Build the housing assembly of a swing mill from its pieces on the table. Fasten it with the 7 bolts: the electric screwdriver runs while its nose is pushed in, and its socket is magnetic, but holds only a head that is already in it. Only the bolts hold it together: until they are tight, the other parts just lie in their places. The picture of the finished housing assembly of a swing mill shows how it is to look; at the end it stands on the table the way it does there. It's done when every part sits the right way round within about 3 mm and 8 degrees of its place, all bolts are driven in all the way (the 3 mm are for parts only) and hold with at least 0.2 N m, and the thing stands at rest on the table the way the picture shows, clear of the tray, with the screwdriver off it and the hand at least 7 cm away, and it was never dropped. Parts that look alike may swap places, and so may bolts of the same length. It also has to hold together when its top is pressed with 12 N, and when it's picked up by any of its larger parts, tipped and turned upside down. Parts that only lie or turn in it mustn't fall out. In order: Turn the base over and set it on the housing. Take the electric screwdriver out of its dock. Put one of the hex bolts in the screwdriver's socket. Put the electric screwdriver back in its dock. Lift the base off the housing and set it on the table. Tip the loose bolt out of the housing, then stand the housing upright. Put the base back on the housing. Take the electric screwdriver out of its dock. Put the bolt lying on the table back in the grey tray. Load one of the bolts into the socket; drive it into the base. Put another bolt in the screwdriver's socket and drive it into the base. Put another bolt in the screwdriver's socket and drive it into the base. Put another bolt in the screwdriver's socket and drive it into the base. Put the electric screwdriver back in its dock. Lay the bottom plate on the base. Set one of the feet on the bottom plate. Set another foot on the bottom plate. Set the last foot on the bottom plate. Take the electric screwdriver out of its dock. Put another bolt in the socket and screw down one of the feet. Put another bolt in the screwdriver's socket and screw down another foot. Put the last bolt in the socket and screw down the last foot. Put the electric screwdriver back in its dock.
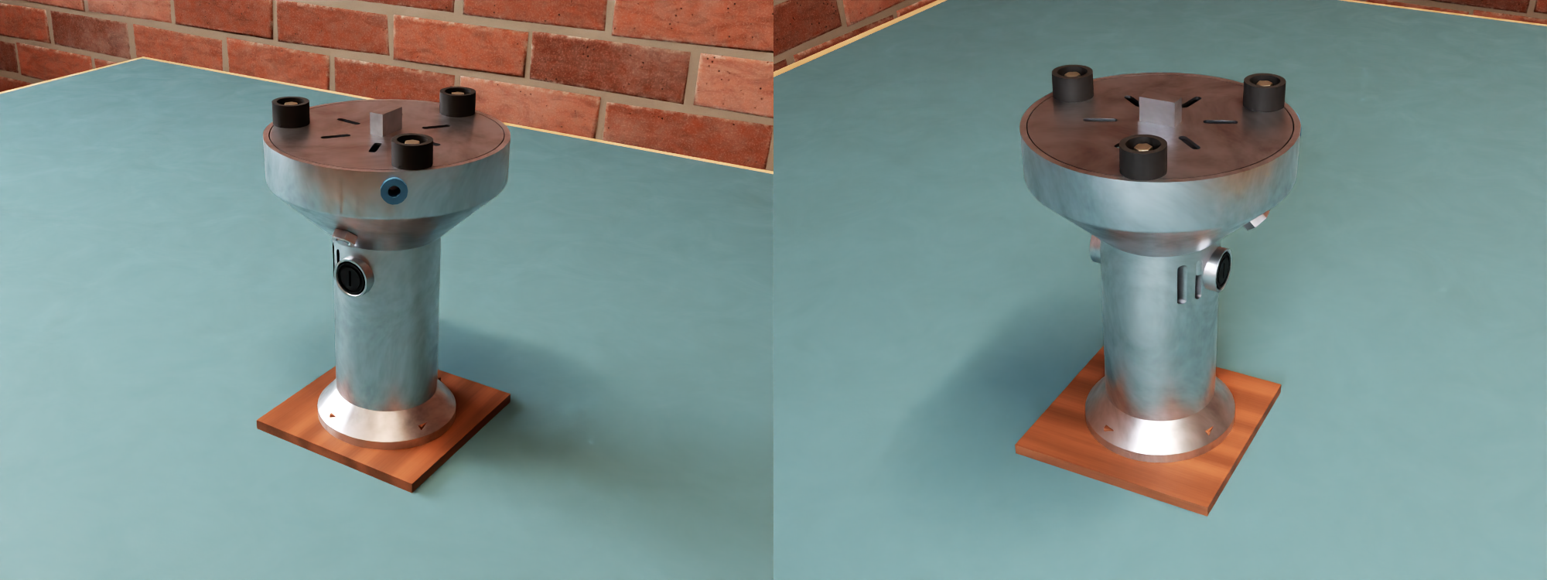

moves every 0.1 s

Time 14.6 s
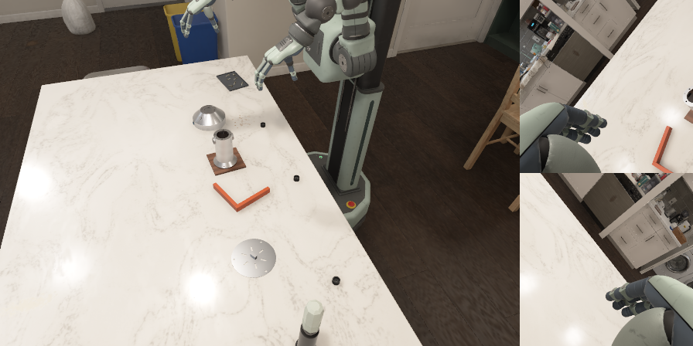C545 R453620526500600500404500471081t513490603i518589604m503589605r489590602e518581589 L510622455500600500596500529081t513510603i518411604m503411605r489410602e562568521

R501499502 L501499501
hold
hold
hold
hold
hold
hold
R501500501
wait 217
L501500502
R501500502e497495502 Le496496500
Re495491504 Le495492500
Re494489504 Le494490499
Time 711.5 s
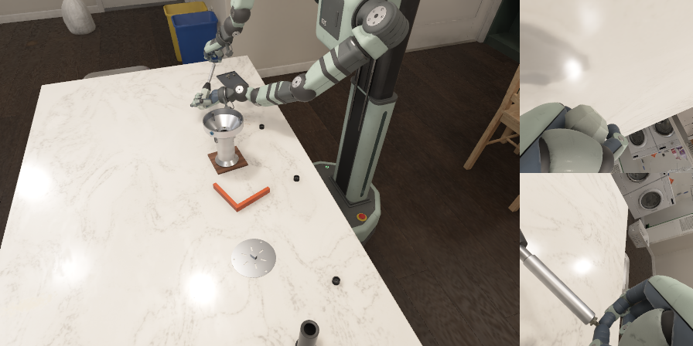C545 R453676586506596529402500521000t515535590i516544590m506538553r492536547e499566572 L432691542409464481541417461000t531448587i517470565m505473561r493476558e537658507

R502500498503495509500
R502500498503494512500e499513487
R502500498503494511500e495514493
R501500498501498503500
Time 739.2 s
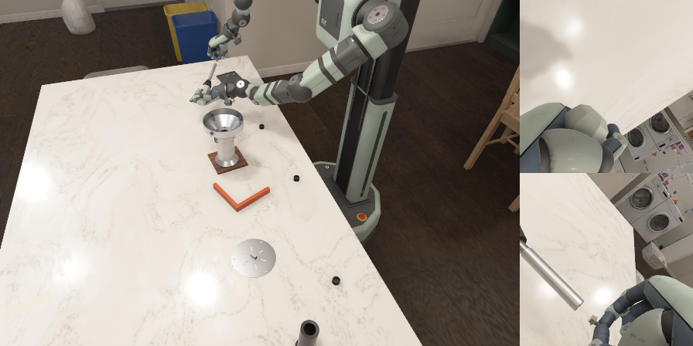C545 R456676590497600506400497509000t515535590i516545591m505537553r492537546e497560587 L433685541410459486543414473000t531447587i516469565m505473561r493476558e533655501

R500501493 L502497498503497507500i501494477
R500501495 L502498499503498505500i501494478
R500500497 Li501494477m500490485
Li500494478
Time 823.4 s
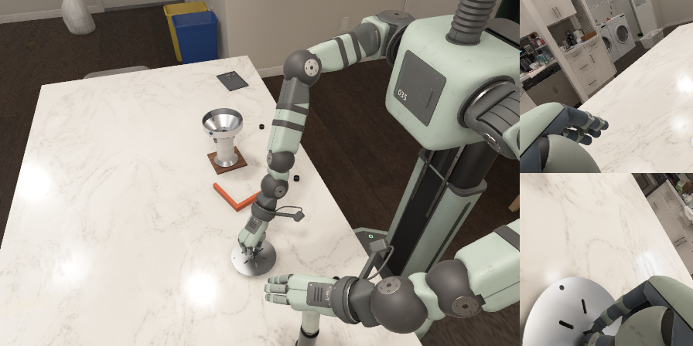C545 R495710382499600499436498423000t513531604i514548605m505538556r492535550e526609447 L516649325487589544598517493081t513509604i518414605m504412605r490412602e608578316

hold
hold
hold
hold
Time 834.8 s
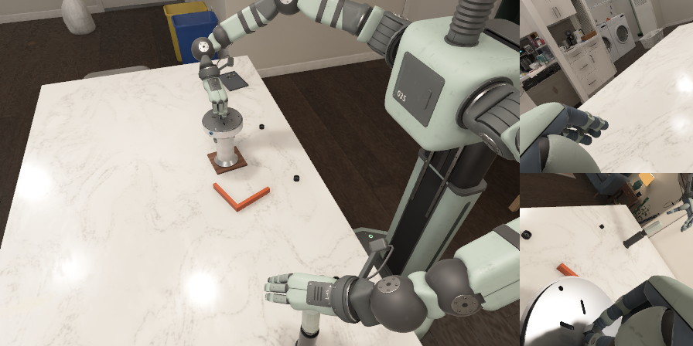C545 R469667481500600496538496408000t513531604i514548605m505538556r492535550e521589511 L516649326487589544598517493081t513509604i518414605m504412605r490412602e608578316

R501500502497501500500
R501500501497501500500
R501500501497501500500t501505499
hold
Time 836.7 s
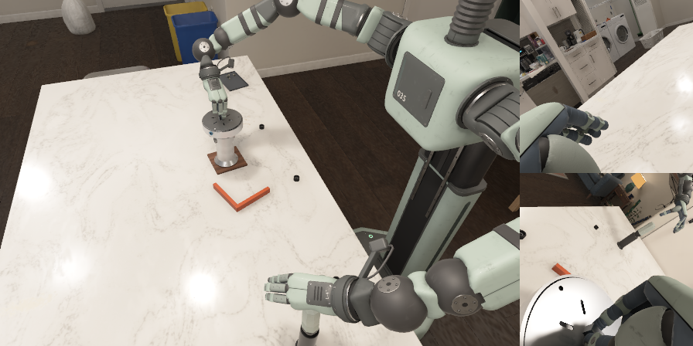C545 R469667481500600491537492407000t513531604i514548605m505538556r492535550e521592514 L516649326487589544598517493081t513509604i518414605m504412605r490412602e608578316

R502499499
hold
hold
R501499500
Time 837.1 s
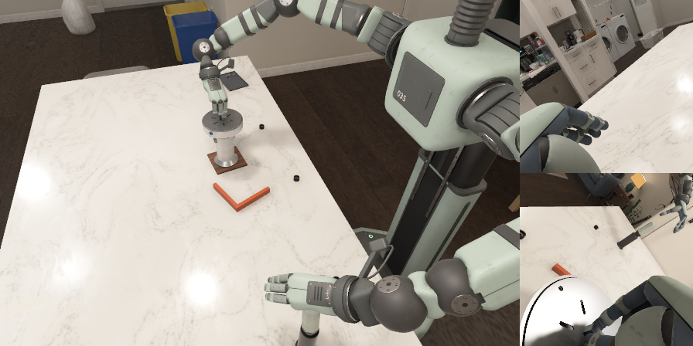C545 R469668481500600491537492407000t513531604i514548605m505538556r492535550e521592514 L516649326487589544598517493081t513509604i518414605m504412605r490412602e608578316

hold
hold
R502499500
hold
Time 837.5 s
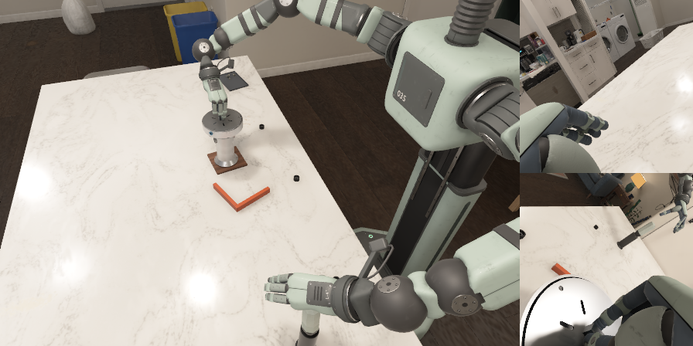C545 R469668481500600491537492407000t513531604i514548605m505538556r492535550e521592514 L516649326487589544598517493081t513509604i518414605m504412605r490412602e608578316

hold
R502499501
hold
hold
R501500500
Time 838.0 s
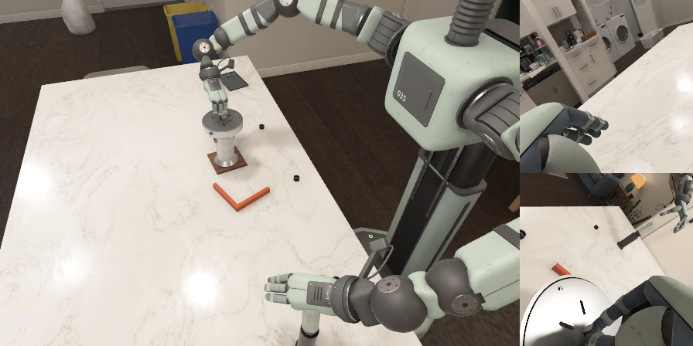C545 R469668481500600491537492408000t513531604i514548605m505538556r492535550e521592514 L516649326487589544598517493081t513509604i518414605m504412605r490412602e608578316

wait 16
Rt500505498
hold
hold
hold
R501499501
R502498501500499500500
hold
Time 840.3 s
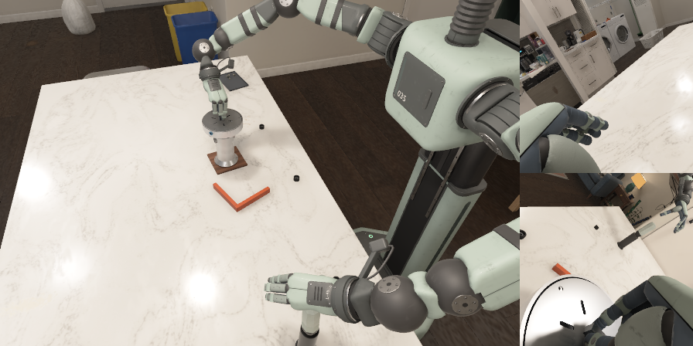C545 R469668481500600491537492408000t513531604i514548605m505538556r492535550e521592513 L516649326487589544598517493081t513509604i518414605m504412605r490412602e608579316

R502498500
hold
hold
hold
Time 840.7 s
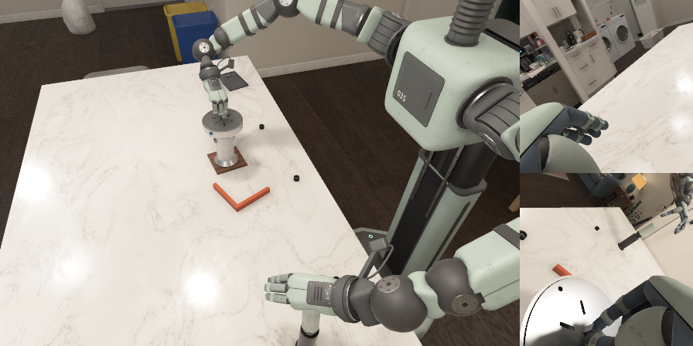C545 R469668481501600491538492408000t513531604i514548605m505538556r492535550e521592513 L516649326487589544598517493081t513509604i518414605m504412605r490412602e608578316

hold
hold
R502499499
hold
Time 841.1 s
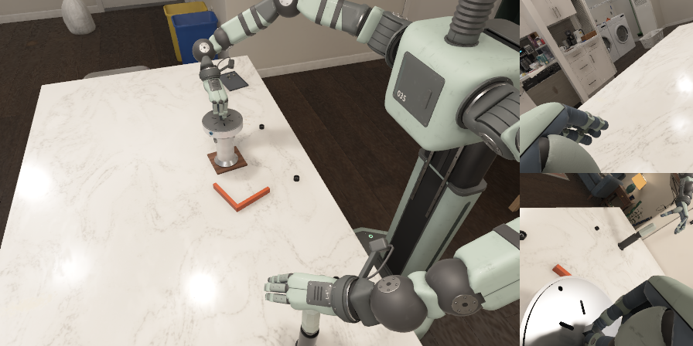C545 R469668481501600491538492408000t513531604i514548605m505538556r492535550e521592513 L516649326487589544598517493081t513509604i518414605m504412605r490412602e608578316

R501499501
hold
R501500500
hold
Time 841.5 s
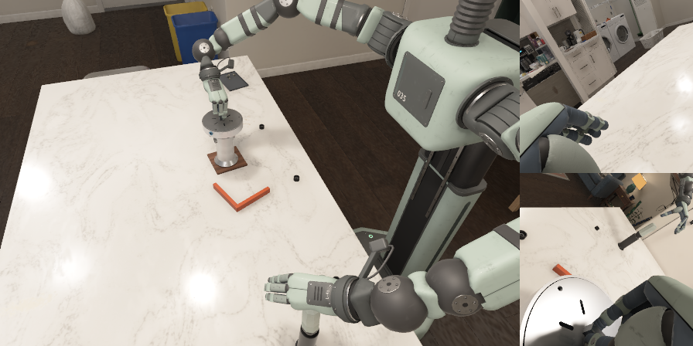C545 R469668481501600491538492408000t513531604i514548605m505538556r492535550e521592513 L516649326487589544598517493081t513509604i518414605m504412605r490412602e608578316

hold
R502499500
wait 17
Rt501504499i501496499
Rt500502500i500498500
Rt500499500i500501500
hold
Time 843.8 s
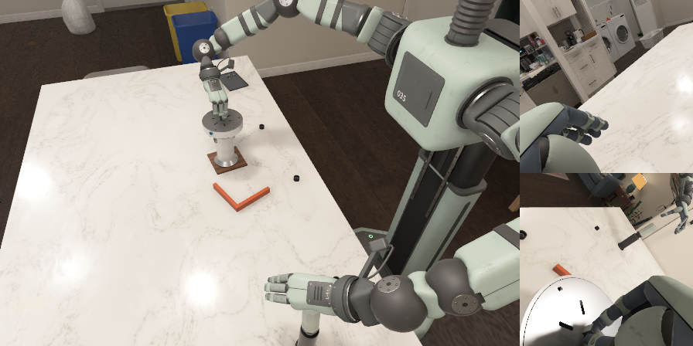C545 R469668481500600491538492408000t513530604i514548606m505538556r492535550e521592513 L516649326487589544598517493081t513509604i518414605m504412605r490412602e608578316

R502500501t500499500
Rt500499500i500501500
Rt500497500i499503500
hold
hold
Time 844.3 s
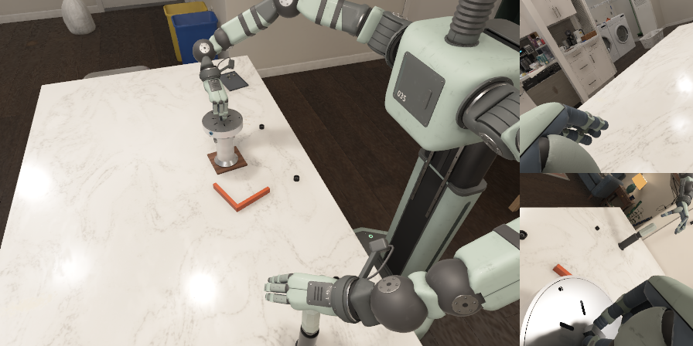C545 R469668481500600491538492408004t512528604i513551606m505538556r492535550e521592513 L516649326487589544598517493081t513509604i518414605m504412605r490412602e608578316

R501499500i500501500
hold
Rt500496500i500504500m500500502r500500501
Rt500497500m500499503r500499503
Rt500497500m500499504r500499504
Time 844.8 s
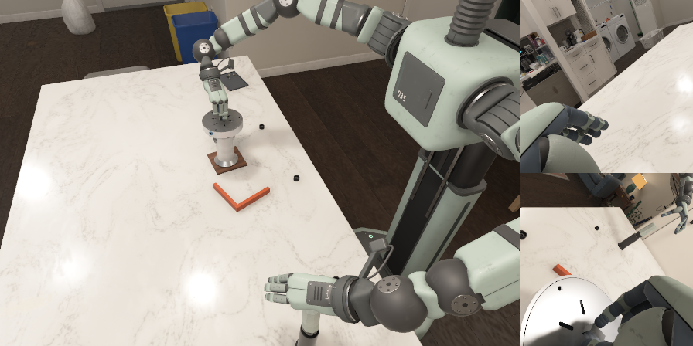C545 R469668481501600491538492408008t512525604i513554605m505537557r492535551e521592513 L516649326487589544598517493081t513509604i518414605m504412605r490412602e608578316

Rm500499504r500499504
Rr500500503
Rt500498500i499501500
R501497501t500495501i499504500m500500502
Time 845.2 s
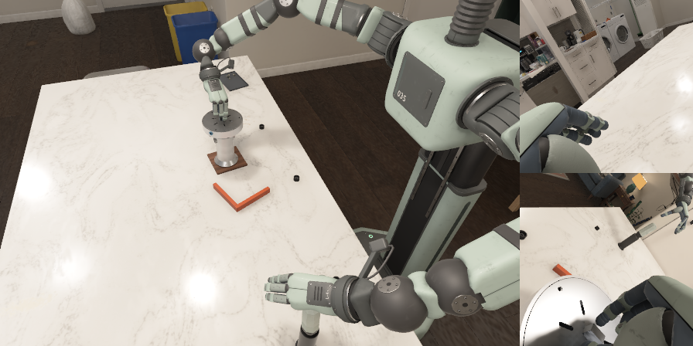C545 R469668481501600491538492408010t512523604i513556606m505536561r492534555e521592513 L516649326487589544598517493081t513509604i518414605m504412605r490412602e608578316

R501495501t501498501i500501500
R501493500t500496500i500504500
R501491499t500500499i500500499
R502490499t500497500i500503500
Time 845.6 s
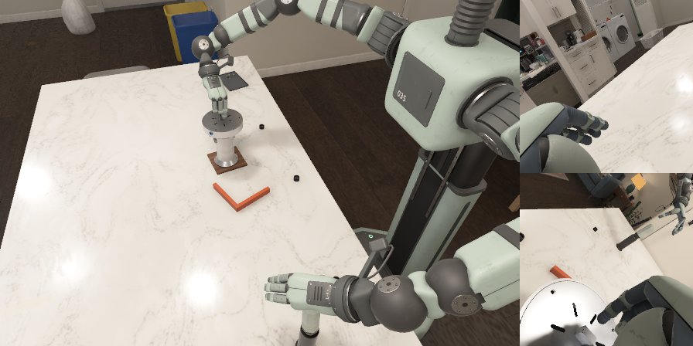C545 R469665481500600491538492408015t512520604i513558605m505536562r492534555e521591514 L516649326487589544598517493081t513509604i518414605m504412605r490412602e608578316

R502491500t500494500i500506500
R502494501t500491500i500510500
Rt500490500i500510500
hold
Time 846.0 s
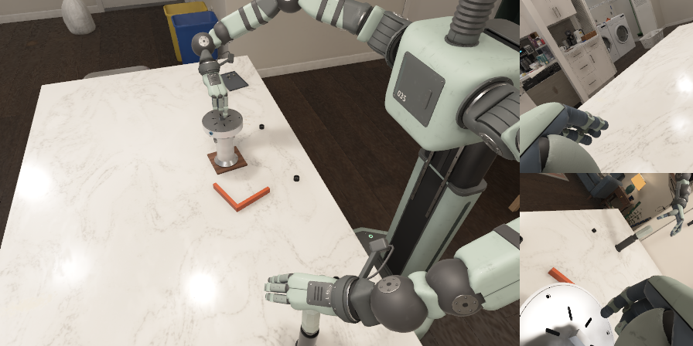C545 R469663481500600491538492408027t512512604i513567605m505536562r492534555e522589514 L516649326487589544598517493081t513509604i518414605m504412605r490412602e608578316

hold
hold
hold
hold
hold
R501499500
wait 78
R503498503500501499500t500503500i500497500
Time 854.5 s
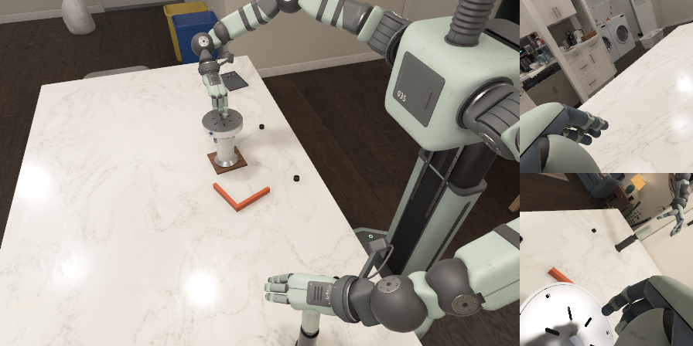C545 R469663481501600491538492408032t512508605i513570605m505536562r492534555e522589514 L516649326487589544598517493081t513509604i518414605m504412605r490412602e608578316

R507496510500504498500t500508500i500493500m500500499
R512494519500509496500t501517498i501484498m500500498r500500498
R518494527501513493500t502528493i503473493m500500497
R524497534501516491500t500499500i500501500m500500501r500500501
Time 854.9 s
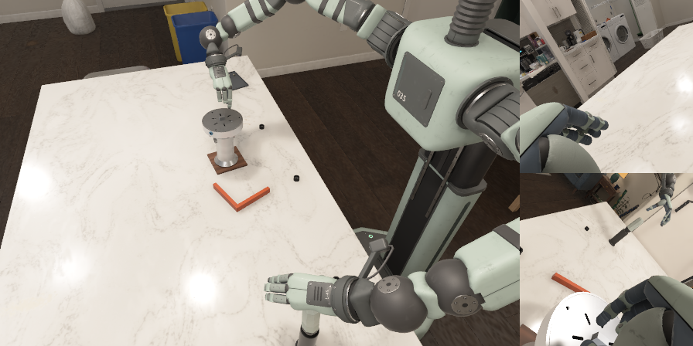C545 R475661490508599492522490403002t514529602i514550602m505536560r492534553e526585520 L516649326487589544598517493081t513509604i518414605m504412605r490412602e608578316

R527503539501519489500i499510502
R527510540501519488500
R525516539501518489500
R522521537501518490500t500497500
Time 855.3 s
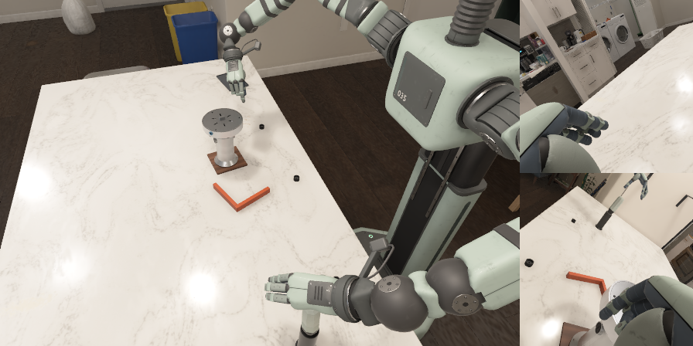C545 R487666508521597489491490401023t512515604i513564605m505536562r492534556e534583531 L516649326487589544598517493081t513509604i518414605m504412605r490412602e608579316

R521526534501517490500
R520531531501515491500
R517534528501514492500
R515536525501512493500
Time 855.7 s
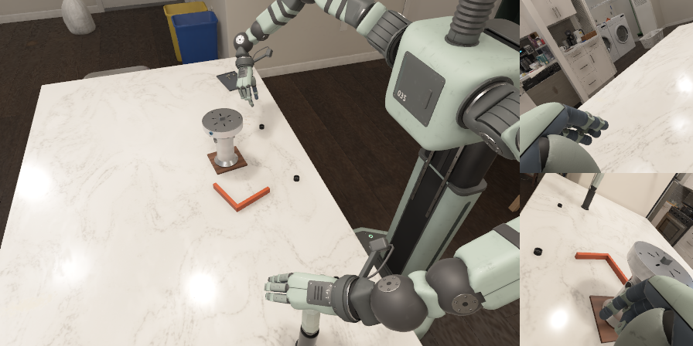C545 R494681521532593484468494406024t512514604i513564606m505536563r492534556e539591539 L516649326487589544598517493081t513509604i518414605m504412605r490412602e608579316

R515539524501511494500
R514538521501510495500
R513535517501508495500
R510531512501506497500
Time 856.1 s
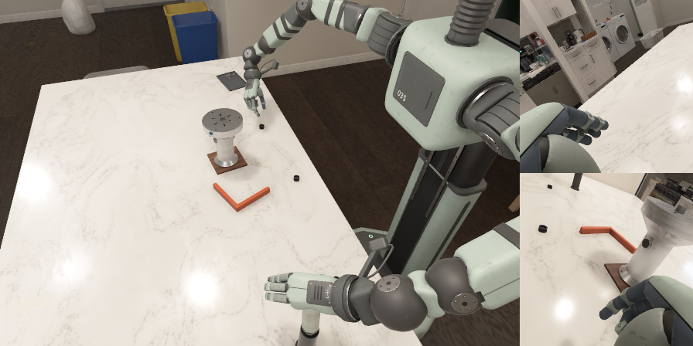C545 R500697529537591480455499411024t513514604i513564606m505536563r492534556e541606543 L516649326487589544598517493081t513509604i518414605m504412605r490412602e608579316

R506526508501504499500
R503521504
R502516501500501500500
R501510500
